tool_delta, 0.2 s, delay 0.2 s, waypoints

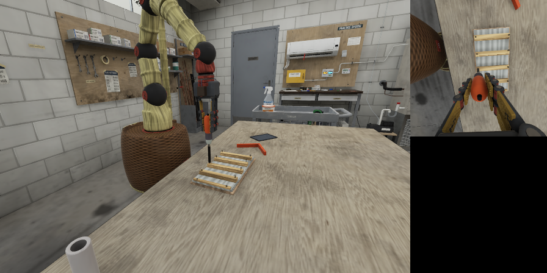R 7 186 740, 2 100 -1, 87 -2 -49, 34. Base. Camera 1141, -1 29 96, 100 3 0

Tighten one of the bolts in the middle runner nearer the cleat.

R501499501502500500490 B500499500
